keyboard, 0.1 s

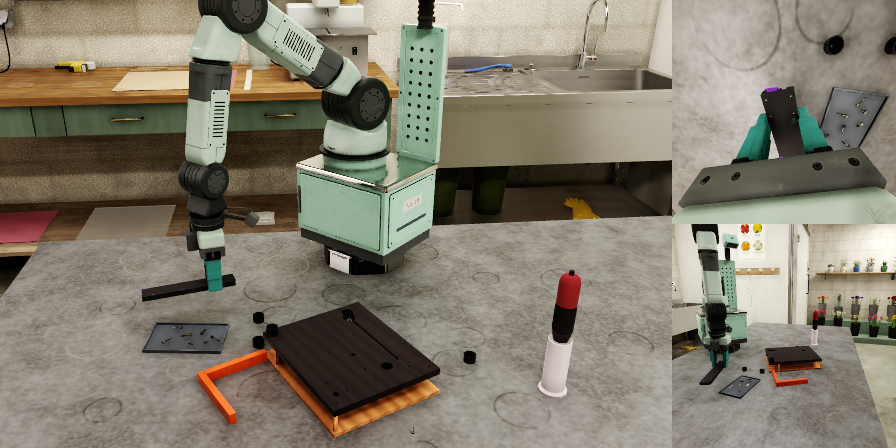R -253 647 1183, 1 100 1, 29 1 -96, 40. Camera 712, 0 40 92, 100 0 0

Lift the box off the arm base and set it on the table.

> a18 f3 w11 q3 x10
